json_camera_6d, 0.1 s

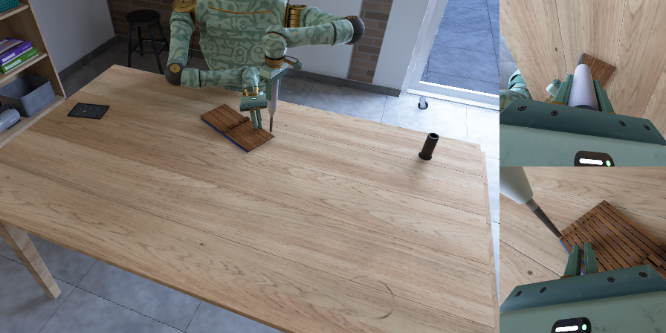R 33 -162 1524, 19 98 -11, -97 16 -19, 9. L 84 -263 1386, -1 73 69, -61 54 -58, 36. Base. Camera 948, 1 -73 -68
{"right": {"position": [0.033, -0.162, 1.524], "rotation": [0.163, -0.142, -0.976, -0.969, 0.163, -0.185], "gripper": 0.009}, "left": {"position": [0.084, -0.263, 1.386], "rotation": [0.789, 0.425, -0.444, -0.614, 0.538, -0.577], "gripper": 0.036}, "base": [0.000, 0.000, 0.000]}

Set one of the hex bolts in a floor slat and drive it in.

{"right": {"position": [0.033, -0.162, 1.524], "rotation": [0.163, -0.142, -0.976, -0.969, 0.163, -0.185], "gripper": 0.009}, "left": {"position": [0.085, -0.260, 1.388], "rotation": [0.789, 0.425, -0.444, -0.614, 0.538, -0.578], "gripper": 0.026}, "base": [0.000, 0.000, 0.000]}
